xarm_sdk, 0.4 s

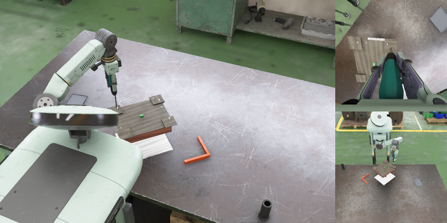R 665 199 343, 1 -1 -100, 68 74 0, 27. Base. Camera -470 -560 1448, 67 29 -69, 39 -92 -1
arm.set_servo_cartesian([664.9, 198.8, 343.3, -179.9, 0.7, 137.3])
arm.set_gripper_position(189)
base.move(0.0, 0.0, 0.0)

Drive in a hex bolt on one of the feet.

arm.set_servo_cartesian([656.2, 204.3, 333.2, -179.8, 0.5, 137.3])
arm.set_gripper_position(2)
